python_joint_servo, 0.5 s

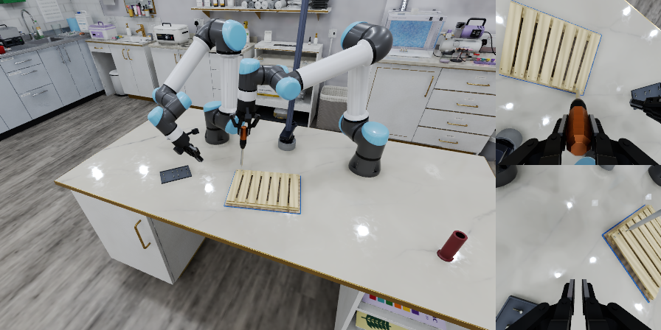R joints -24 -4 132 102 72 -9, 390 -338 95, -26 45 -85, 38 86 34, 10. L joints 51 11 94 112 89 -99, 319 -121 250, 6 -9 -99, 49 -86 11, 29. Camera 1223 292 805, -73 -32 -60, -39 92 -3
right.servo_j([-0.413, -0.066, 2.302, 1.777, 1.260, -0.153])
right.gripper.move(0.010)
left.servo_j([0.895, 0.190, 1.647, 1.947, 1.562, -1.728])
left.gripper.move(0.029)

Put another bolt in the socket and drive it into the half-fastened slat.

right.servo_j([-0.421, -0.122, 2.414, 2.152, 1.477, -0.823])
left.servo_j([0.889, 0.236, 1.603, 1.858, 1.576, -1.734])
left.gripper.move(0.010)
